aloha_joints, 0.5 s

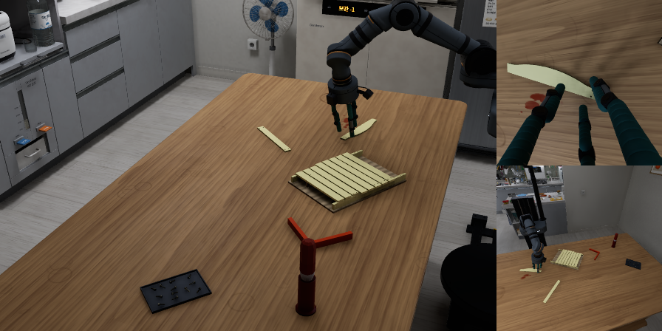R joints -6 -10 53 82 -32 65 -28, 608 66 37, -11 -24 -96, -59 80 -13, 52. Torso joints 703. Base. Camera 179 1920 945, 35 -80 -49, -92 -40 -2
[-0.108, -0.167, 0.934, 1.430, -0.557, 1.131, -0.489, 0.40, 0.703, 0.000, 0.000, 0.000]

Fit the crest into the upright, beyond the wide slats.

[0.009, -0.131, 0.715, 1.761, -0.311, 0.851, -0.353, 0.51, 0.703, 0.000, 0.000, 0.000]
